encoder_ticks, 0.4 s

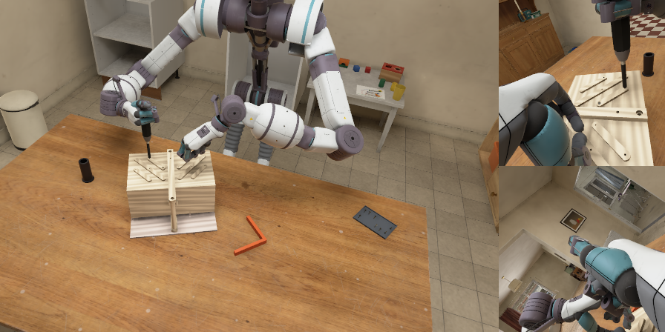R joints 22 42 -4 113 129 -54 17, 550 -174 370, -34 94 7, 94 34 7, 0, tips 84 117 98, 32 50 82, 7 44 70. L joints 63 33 -58 122 44 -73 44, 571 -72 216, -11 -22 -97, -84 54 -3, 0, tips 24 -46 133, 27 -70 135, 9 -55 92. Torso joints 516. Base. Camera 1587 381 1150, -74 -17 -65, -29 95 8
2297,2530,2002,3329,3513,1430,2246,0,84,117,98,32,50,82,7,44,70,2763,2422,1387,3433,2548,1218,2548,0,24,-46,133,27,-70,135,9,-55,92,516,0,0,2048

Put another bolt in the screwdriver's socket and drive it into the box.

2296,2527,2002,3325,3517,1428,2245,0,84,117,99,32,52,78,7,49,68,2756,2570,1436,3471,2742,1295,2350,0,24,-46,133,27,-70,135,9,-55,93,516,0,0,2048
